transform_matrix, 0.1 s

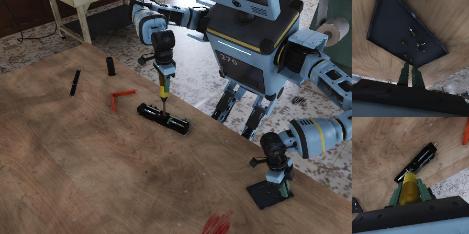R 485 -113 222, 0 0 -100, -34 -94 0, 35. L 448 470 33, -4 47 -88, -100 -8 0, 10. Base. Camera 1092 535 879, -53 -50 -68, -70 72 1
right matrix: 0.941 -0.339 0.001 0.485 -0.339 -0.941 0.000 -0.113 0.002 0.000 -1.000 0.222; gripper: 0.035
left matrix: 0.069 -0.997 -0.042 0.448 -0.877 -0.081 0.474 0.470 -0.476 0.004 -0.880 0.033; gripper: 0.010
base: 0.000 0.000 0.000

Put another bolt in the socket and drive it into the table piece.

right matrix: 0.941 -0.338 0.004 0.483 -0.338 -0.941 0.000 -0.113 0.004 -0.001 -1.000 0.223; gripper: 0.025
left matrix: 0.070 -0.997 -0.042 0.448 -0.877 -0.081 0.474 0.470 -0.476 0.004 -0.880 0.033
